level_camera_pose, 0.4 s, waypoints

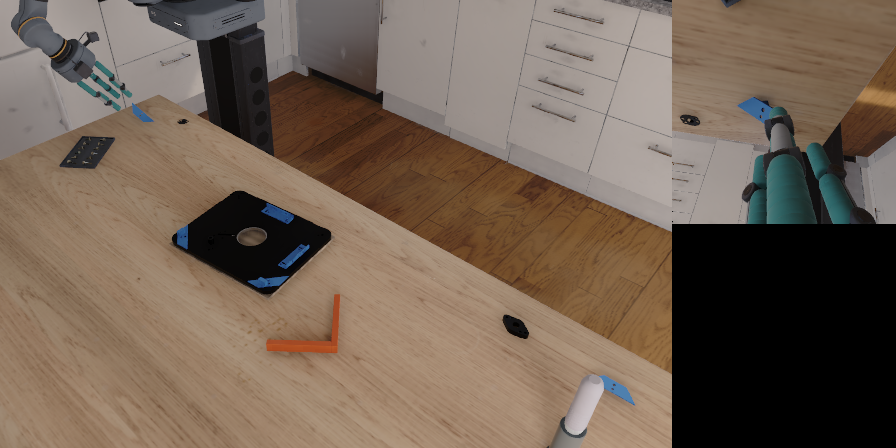R -627 812 1548, 43 83 35, -87 48 -6, 42. Base. Camera 1651, 0 64 77, 100 0 0
R343703637543583535413548494042 B500500500

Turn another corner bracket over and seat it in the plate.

R349715642544583535413548495042
